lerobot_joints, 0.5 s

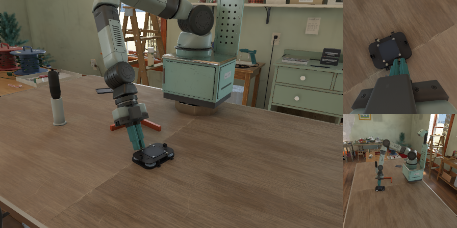R joints 33 67 34 111 -13 4 -74, 466 34 28, 20 47 -86, 92 -38 0, 6. Camera 1023 478 414, -80 -48 -37, -52 85 3
{"j1.pos": 33.4, "j2.pos": 67.3, "j3.pos": 34.2, "j4.pos": 111.0, "j5.pos": -12.8, "j6.pos": 3.8, "j7.pos": -74.0, "grip.pos": 7}

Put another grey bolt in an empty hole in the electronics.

{"j1.pos": 33.4, "j2.pos": 67.3, "j3.pos": 34.2, "j4.pos": 111.0, "j5.pos": -12.8, "j6.pos": 3.8, "j7.pos": -74.0, "grip.pos": 22}
